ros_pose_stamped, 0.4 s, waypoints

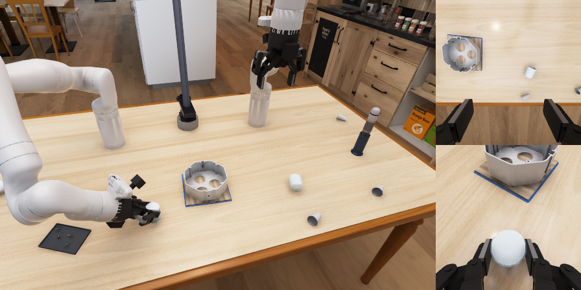R 498 -215 810, -36 61 -70, 86 50 0, 42. L 420 187 1140, 0 0 -100, 0 100 0, 85. Camera 1028 -170 1438, -76 24 -61, 28 96 2
right_pose: {position: {x: 0.4976, y: -0.2154, z: 0.8100}, orientation: {x: -0.460, y: -0.800, z: -0.192, w: 0.333}}
right_gripper: {position: 0.0420}
left_pose: {position: {x: 0.4203, y: 0.1867, z: 1.1399}, orientation: {x: 0.000, y: 1.000, z: 0.000, w: 0.001}}
left_gripper: {position: 0.0854}

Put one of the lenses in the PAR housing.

right_pose: {position: {x: 0.4985, y: -0.2145, z: 0.8192}, orientation: {x: -0.462, y: -0.799, z: -0.192, w: 0.333}}
right_gripper: {position: 0.0303}
left_pose: {position: {x: 0.4229, y: 0.1813, z: 1.1366}, orientation: {x: -0.021, y: 1.000, z: -0.013, w: 0.000}}
